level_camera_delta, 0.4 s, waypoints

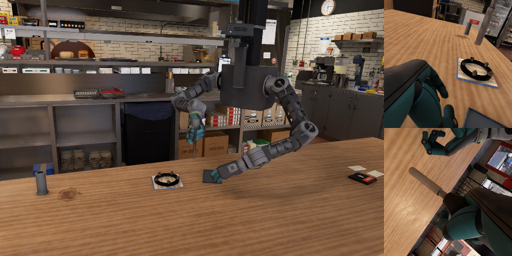R -12 373 1167, -63 26 -73, 76 38 -52, 0, tips 37 65 102, 20 36 71, 5 37 70, -9 33 65. L 130 566 1207, -42 71 57, 80 0 60, 6, tips 18 -32 106, 18 -62 108, 6 -43 74, -10 -40 66. Base. Camera 623, 1 27 96, 100 -3 0

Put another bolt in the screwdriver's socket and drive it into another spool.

R500498498500500500500t497509494i502509483m502506480r500508480 L500499498500500500501t500500500i500500500m500500500r500500499 B494490514
